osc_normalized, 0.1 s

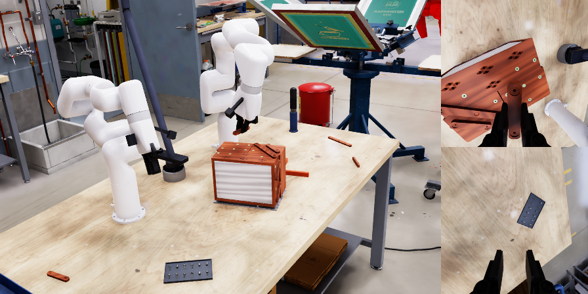R 286 -384 282, 36 -15 -92, 85 -36 39, 30. L 379 0 310, -30 3 -95, -95 10 30, 16. Camera 1299 -1315 907, -57 73 -39, 80 59 -7

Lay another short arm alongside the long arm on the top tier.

[-0.048, -0.122, -0.063, 0.013, 0.042, -0.100, 0.33, -0.031, -0.003, -0.048, -0.008, -0.068, -0.093, 0.99]
